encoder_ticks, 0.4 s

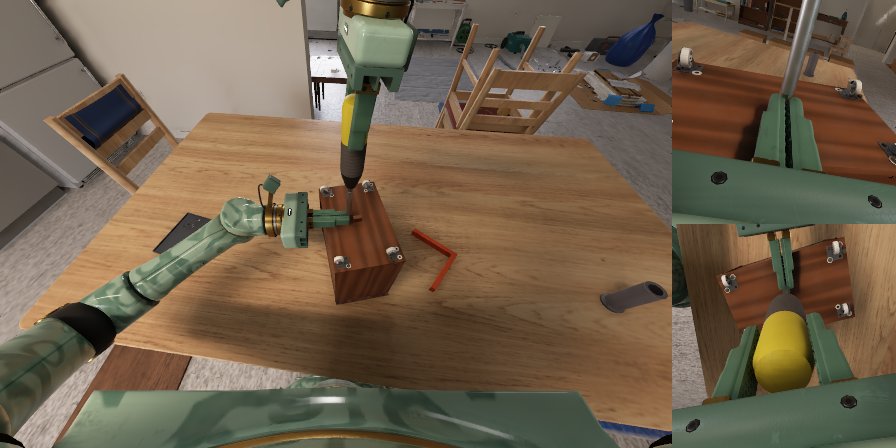R joints 125 19 -90 93 -100 113 -58, 440 -24 388, -2 9 -100, 99 13 0, 37. L joints 38 34 -49 104 -69 45 -89, 439 -15 194, 5 -100 -2, -100 -5 0, 2. Torso joints 295. Base. Head 0 54. Camera 157 0 561, 59 0 -81, 0 -100 0
3470,2260,1029,3110,912,3331,1388,37,2475,2433,1487,3235,1258,2562,1040,2,295,0,0,2048,2048,2662

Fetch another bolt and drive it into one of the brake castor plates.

3486,2240,1023,3091,914,3349,1379,0,2473,2432,1490,3235,1261,2564,1036,4,295,0,0,2048,2048,2660
